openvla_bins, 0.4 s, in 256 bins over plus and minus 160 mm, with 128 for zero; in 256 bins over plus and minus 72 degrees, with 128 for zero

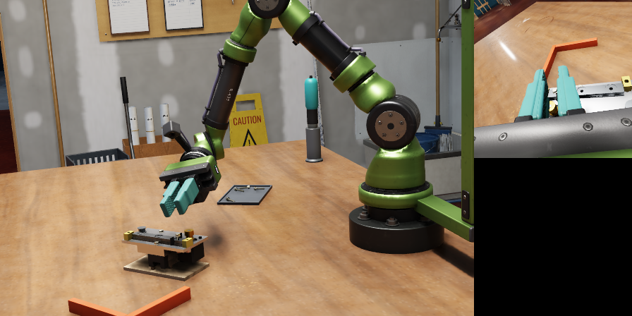R -107 81 1246, -24 47 -85, -91 19 37, 16. Camera 455, -7 -97 -22

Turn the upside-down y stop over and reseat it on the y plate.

108 127 134 145 146 84 68
